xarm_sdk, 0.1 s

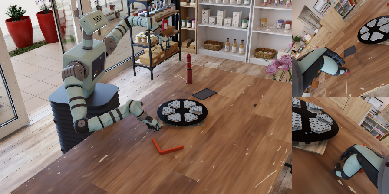R 533 -220 12, 1 26 -97, 99 -15 -3, 6, tips 15 26 90, 15 53 91, 5 36 62. L 469 332 295, 0 0 -100, -98 18 0, 10, tips 13 -27 105, 18 -51 105, 3 -50 105. Base. Camera 963 -1569 1007, -29 83 -48, 95 29 -7
right.set_servo_cartesian([533.5, -220.1, 12.1, -178.1, -15.1, 80.7])
right.set_gripper_position(63)
right.move_thumb(15.0, 26.1, 90.2)
right.move_index(14.8, 52.8, 91.4)
right.move_middle(5.4, 36.5, 62.2)
left.set_servo_cartesian([469.0, 332.2, 295.2, -180.0, 0.3, -100.2])
left.set_gripper_position(109)
left.move_thumb(12.9, -27.5, 104.9)
left.move_index(17.9, -50.6, 105.3)
left.move_middle(3.4, -50.3, 105.1)
base.move(0.0, 0.0, 0.0)

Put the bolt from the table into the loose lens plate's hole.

right.set_servo_cartesian([534.3, -217.5, 7.7, -178.0, -15.0, 81.2])
right.set_gripper_position(61)
right.move_thumb(14.6, 25.4, 90.4)
right.move_index(14.7, 52.9, 91.4)
right.move_middle(5.3, 36.6, 62.1)
left.set_servo_cartesian([468.9, 332.0, 295.4, -180.0, 0.2, -100.2])
left.set_gripper_position(108)
left.move_thumb(12.8, -27.6, 104.9)
left.move_index(18.1, -51.0, 105.0)
left.move_middle(3.4, -50.4, 105.2)
base.move(0.0, -0.1, 0.0)
